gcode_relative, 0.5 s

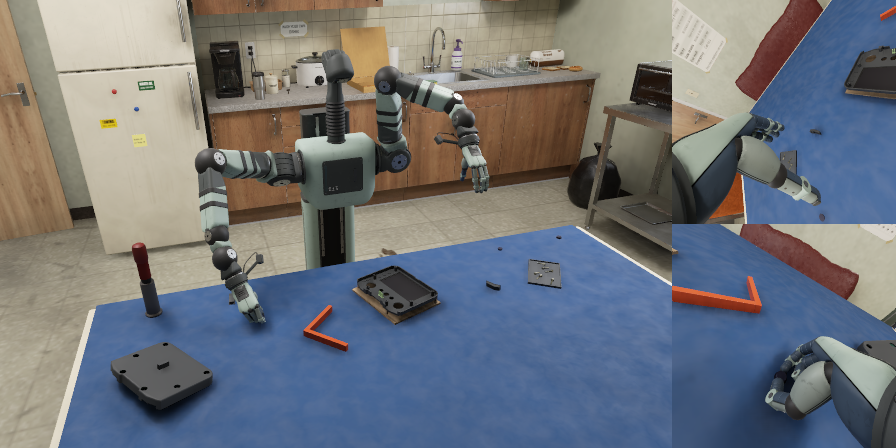R 530 -360 766, -1 39 -92, 100 0 -1, 5, tips 15 26 90, 15 51 91, 6 37 57, -8 35 51. L 412 328 1037, 0 0 -100, -100 0 0, 81, tips 13 10 103, 18 -89 104, 3 -89 105, -11 -90 102. Base. Camera 1677 -441 1615, -87 23 -44, 27 96 -3

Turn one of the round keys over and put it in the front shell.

T1 G91 G1 X-0.7 Y-4.3 Z2.5 A-20.6 B2.2 C0.3 S3.0
T2 G91 G1 X0.1 Y0.4 Z-0.2
